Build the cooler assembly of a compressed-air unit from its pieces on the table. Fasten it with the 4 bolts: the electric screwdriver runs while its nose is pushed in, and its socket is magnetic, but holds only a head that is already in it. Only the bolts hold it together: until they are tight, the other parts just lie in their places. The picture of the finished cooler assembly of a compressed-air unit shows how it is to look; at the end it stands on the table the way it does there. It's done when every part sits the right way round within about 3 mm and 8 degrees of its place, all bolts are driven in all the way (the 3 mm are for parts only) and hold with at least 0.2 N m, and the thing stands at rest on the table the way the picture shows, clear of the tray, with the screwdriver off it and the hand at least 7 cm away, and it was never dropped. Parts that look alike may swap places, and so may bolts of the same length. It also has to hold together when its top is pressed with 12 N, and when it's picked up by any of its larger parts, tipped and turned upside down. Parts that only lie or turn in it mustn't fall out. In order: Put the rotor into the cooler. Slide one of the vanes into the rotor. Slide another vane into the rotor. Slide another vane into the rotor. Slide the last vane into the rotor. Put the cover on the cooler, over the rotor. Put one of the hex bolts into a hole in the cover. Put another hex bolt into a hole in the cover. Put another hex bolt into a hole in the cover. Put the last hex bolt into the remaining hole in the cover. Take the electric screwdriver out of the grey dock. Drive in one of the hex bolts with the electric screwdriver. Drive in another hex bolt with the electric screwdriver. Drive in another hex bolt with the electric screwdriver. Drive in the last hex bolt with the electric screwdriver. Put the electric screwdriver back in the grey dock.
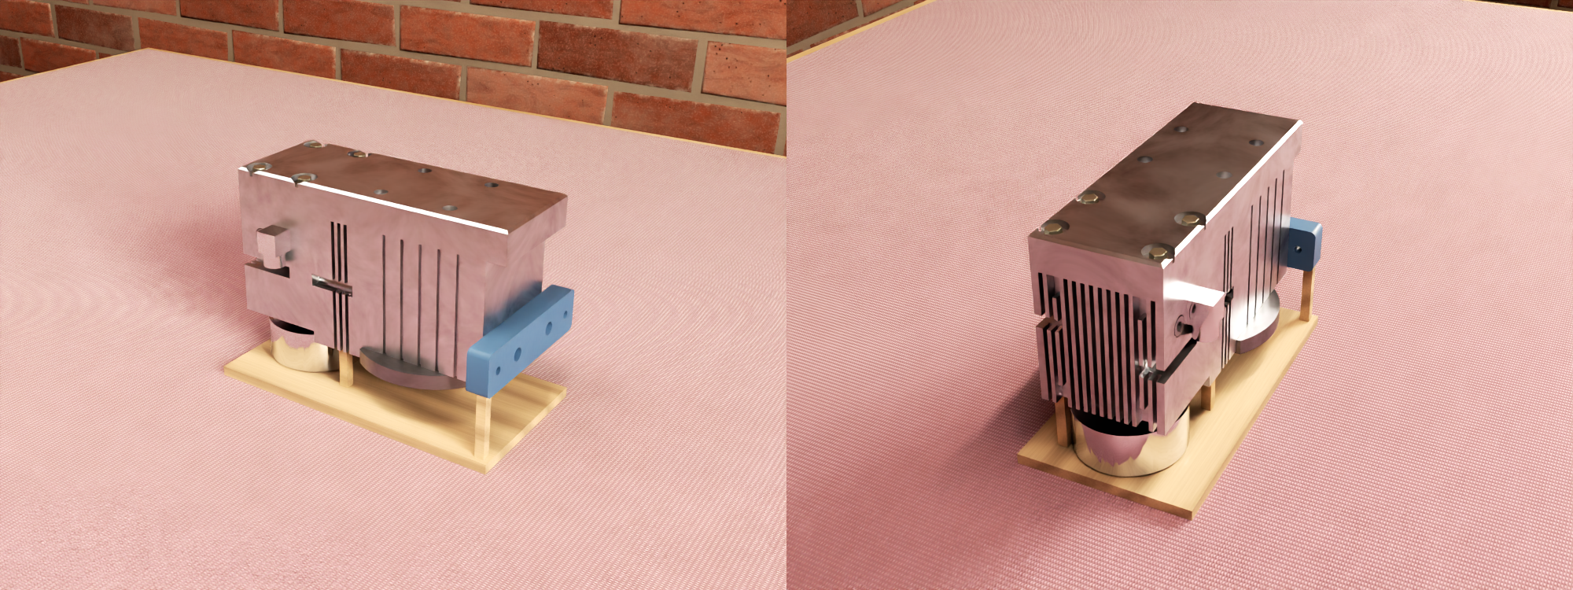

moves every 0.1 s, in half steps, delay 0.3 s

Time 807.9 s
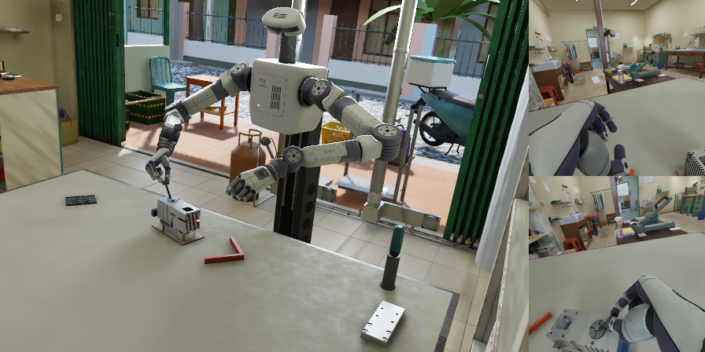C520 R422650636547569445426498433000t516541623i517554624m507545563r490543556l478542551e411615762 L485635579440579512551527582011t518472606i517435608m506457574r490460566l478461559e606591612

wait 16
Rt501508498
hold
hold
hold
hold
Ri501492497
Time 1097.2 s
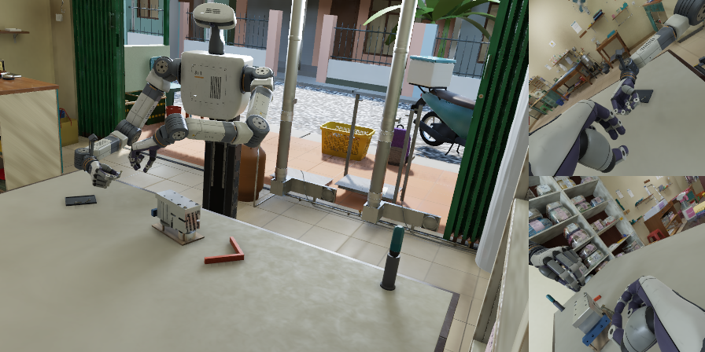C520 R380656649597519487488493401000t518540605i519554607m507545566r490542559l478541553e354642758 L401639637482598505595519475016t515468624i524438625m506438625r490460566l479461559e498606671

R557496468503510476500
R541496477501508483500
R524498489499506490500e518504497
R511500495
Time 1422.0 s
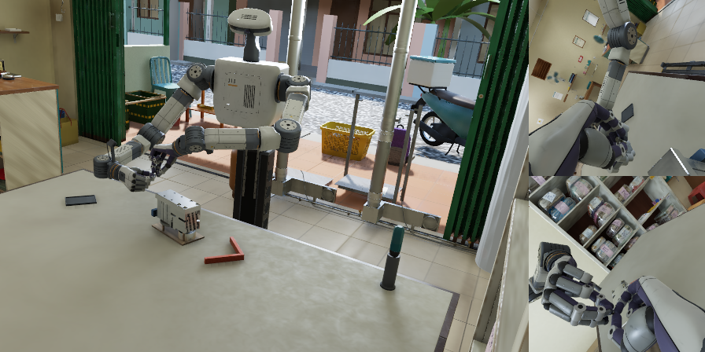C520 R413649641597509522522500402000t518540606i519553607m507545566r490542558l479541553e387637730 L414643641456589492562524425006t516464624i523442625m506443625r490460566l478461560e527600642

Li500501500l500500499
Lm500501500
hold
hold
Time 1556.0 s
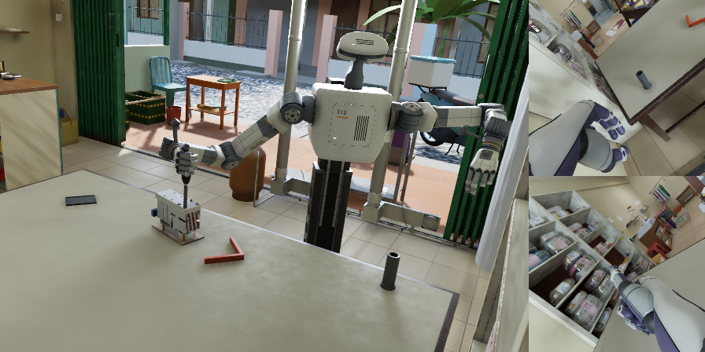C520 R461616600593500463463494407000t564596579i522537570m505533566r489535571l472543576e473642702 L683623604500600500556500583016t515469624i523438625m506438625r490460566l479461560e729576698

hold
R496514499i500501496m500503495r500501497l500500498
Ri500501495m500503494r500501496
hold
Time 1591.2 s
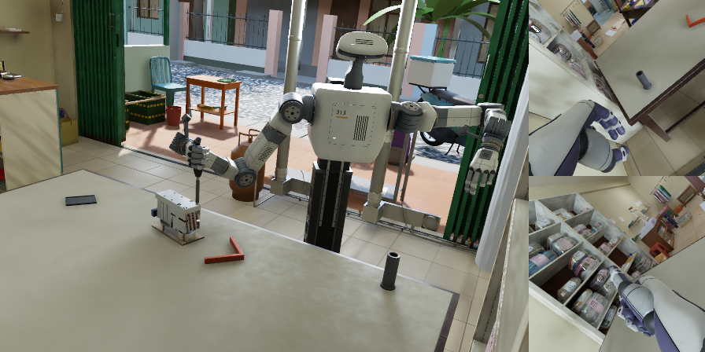C520 R469612610593498463463494407000t564595579i522535568m505530563r489533568l472542575e490656694 L682623604500600500556500583016t515469624i523438625m506438625r490460566l479461560e729576698

hold
R498510499
hold
R496510499
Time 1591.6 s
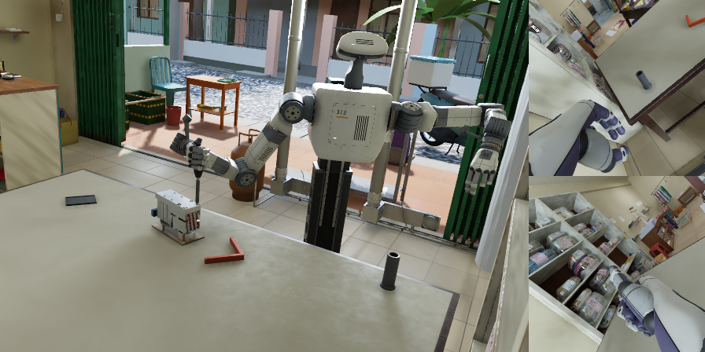C520 R469613610593499463463493408000t564595579i522535568m506530563r489533568l472542575e490657694 L682623604500600500556500583016t515469624i523438625m506438625r490460566l479461560e729576698

R498510499
R498512499
hold
hold
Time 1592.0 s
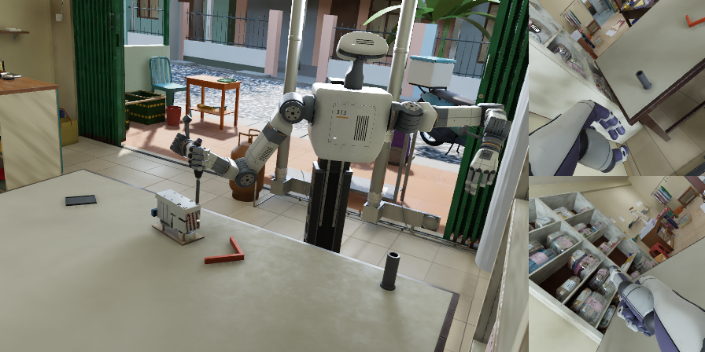C520 R469613610593499463463493408000t564595579i522535568m506530563r489533568l472542575e491657694 L682623604500600500556500583016t515469624i523438625m506438625r490460566l479461560e729576698

R498508499
R498510499
hold
R498510499
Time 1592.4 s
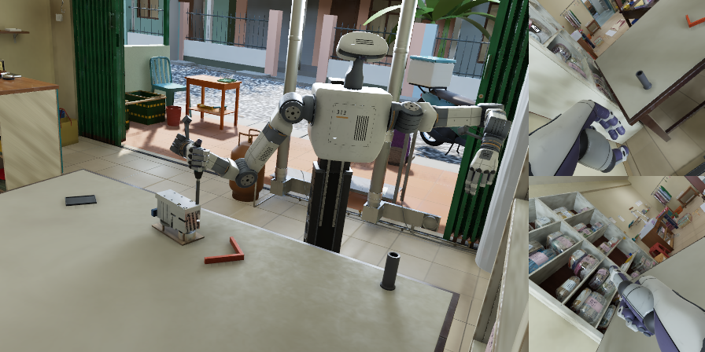C520 R469614610593499463463493408000t564595579i522535568m506530563r489533568l472542575e491657695 L682623604500600500556500583016t515469624i523438625m506438625r490460566l479461560e729576698

R498512499
hold
hold
hold
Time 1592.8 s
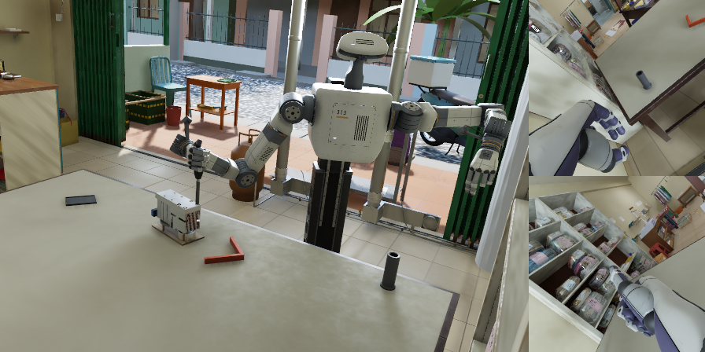C520 R469614610593499463463493408000t564595579i522535568m506530563r489533568l472542575e491657695 L682623604500600500556500583016t515469624i523438625m506438625r490460566l479461560e729576698

R496512499
hold
hold
hold
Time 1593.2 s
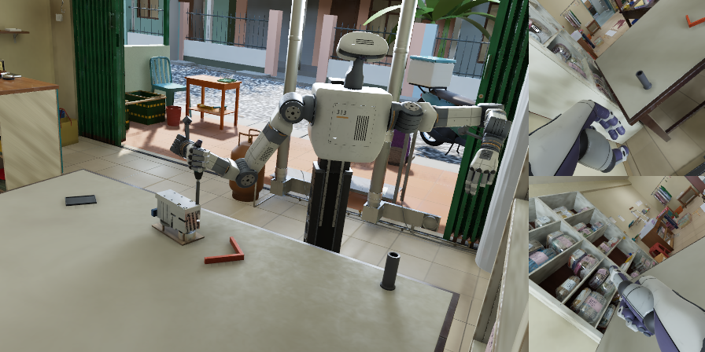C520 R469615610593499463463493407000t564595579i522535568m506530563r489533568l472542575e491657695 L683623604500600500556500583016t515469624i523438625m506438625r490460566l479461560e729576698

R497512497
hold
R496512499
R496512499
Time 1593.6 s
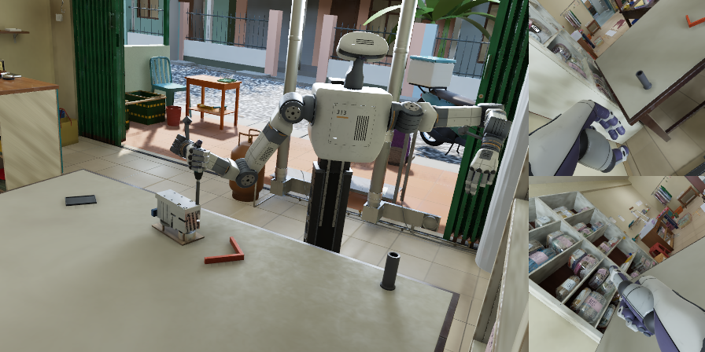C520 R469615610593499463463493407000t564595579i522535568m506530563r489533568l472542575e491657695 L683623604500600500556500583016t515469624i523438625m506438625r490460566l479461560e729576698

hold
hold
hold
R496512499
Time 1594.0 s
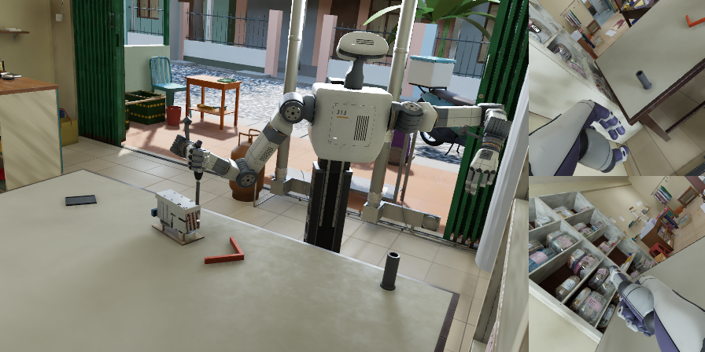C520 R469615610593499463463493407000t564595579i522535568m506530563r489533568l472542575e491657695 L683623604500600500556500583016t515469624i523438625m506438625r490460566l479461560e729576698

hold
hold
hold
R497512497
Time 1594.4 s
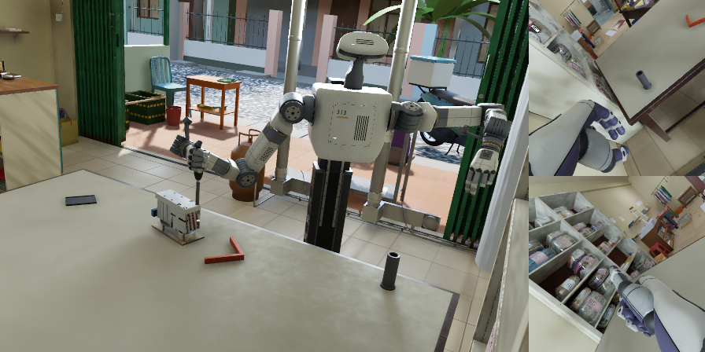C520 R469615610593499463463493407000t564595579i522535568m506530563r489533568l472542575e491657695 L683623604500600500556500583016t515469624i523438625m506438625r490460566l479461560e729576698

hold
R496512499
R496512499
hold
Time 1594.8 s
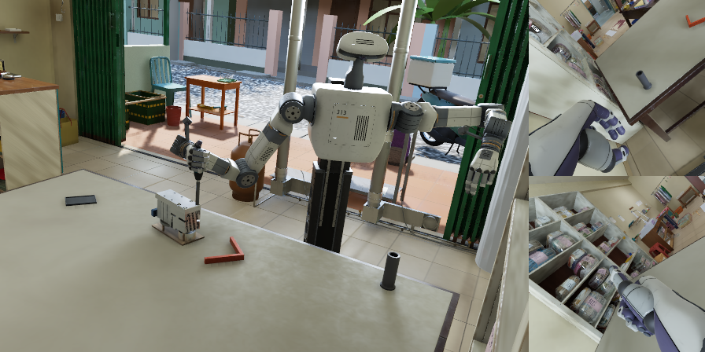C520 R469615610593499463463493407000t564595579i522535568m506530563r489533568l472542575e491657695 L683623604500600500556500583016t515469624i523438625m506438625r490460566l479461560e729576698

hold
R496512499
hold
hold
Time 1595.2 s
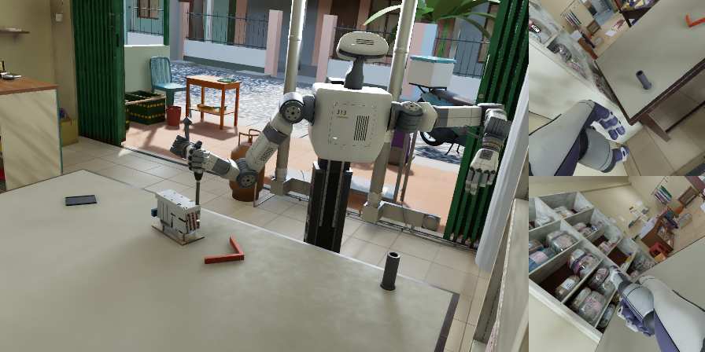C520 R469616610593499463463493407000t564595579i522535568m506530563r489533568l472542575e491657695 L683623604500600500556500583016t515469624i523438625m506438625r490460566l479461560e729576698

hold
hold
hold
hold
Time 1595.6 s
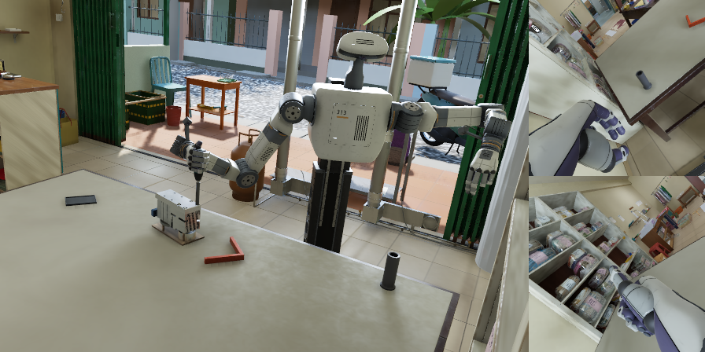C520 R469616610593499463463493407000t564595579i522535568m506530563r489533568l472542575e491657695 L683623604500600500556500583016t515469624i523438625m506438625r490460566l479461560e729576698

Ri500502495r500501496e504500507
R496512499
hold
hold
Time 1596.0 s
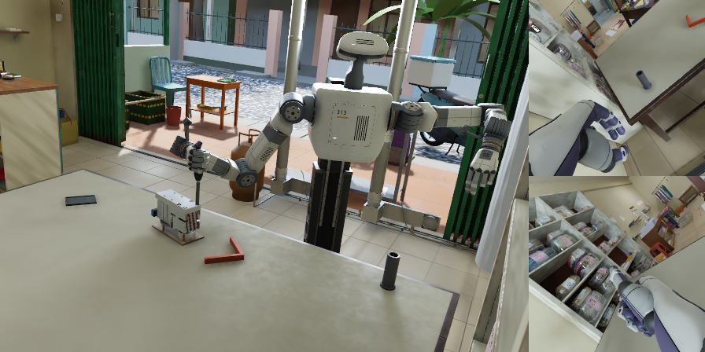C520 R469616610593499463463493407000t565595579i522534567m506530562r489532568l472542576e491657694 L683623604500600500556500583016t515469624i523438625m506438625r490460566l479461560e729576698

hold
hold
hold
hold
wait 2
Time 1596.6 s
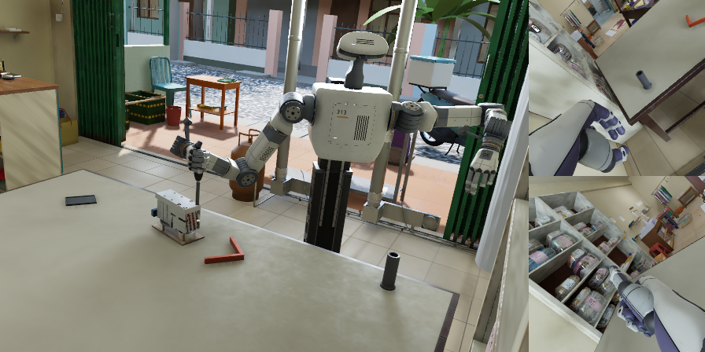C520 R470616610593500463463492408000t565595579i523534567m506530562r489532568l472542576e491657695 L683623604500600500556500583016t515469624i523438625m506438625r490460566l479461560e729576698

hold
hold
hold
hold
R495514497
hold
hold
hold
hold
R496512499
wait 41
R495508497
R496502499
R496492499
R496484499
R496474499
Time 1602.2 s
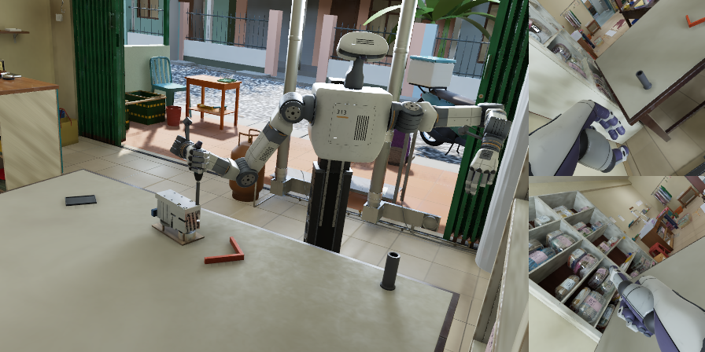C520 R469616610593500463463493407000t565595579i523534567m506530562r489532568l472542576e491657695 L683623604500600500556500583016t515469624i523438625m506438625r490460566l479461560e729576698

R493466498
R484470496
R472480492
R459492488
